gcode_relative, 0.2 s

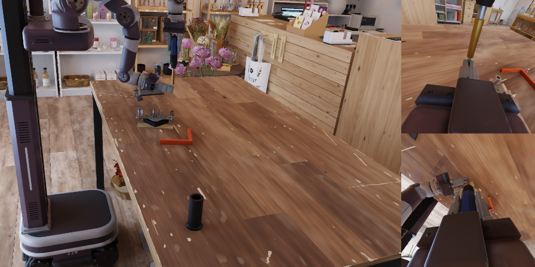R 503 -56 1082, 3 4 -100, 87 -50 1, 35. L 495 -52 887, 86 -47 -20, -48 -88 0, 3. Base. Camera -12 -1694 1426, 35 85 -40, 93 -35 7

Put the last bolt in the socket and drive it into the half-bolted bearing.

T1 G91 G1 X0.5 Y-1.0 Z-3.9 A0.0 B0.0 C0.0 S24.0
T2 G91 G1 X0.1 Y-0.3 Z0.0 A0.0 B0.0 C0.0 S0.0
